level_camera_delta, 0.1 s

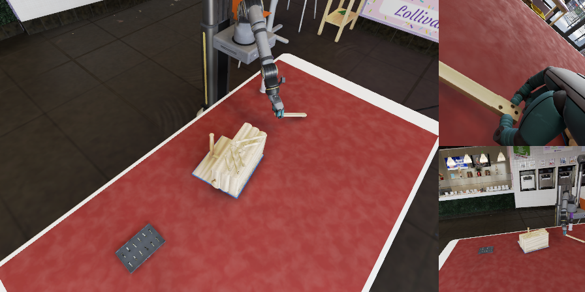R 290 887 882, 4 100 2, 34 0 -94, 7, tips 15 26 90, 15 53 91, 6 37 54. Base. Camera 946, 1 79 61, 100 -1 0

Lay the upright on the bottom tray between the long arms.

R499471500493500519493t500502499i501497499m500500500 B500500500
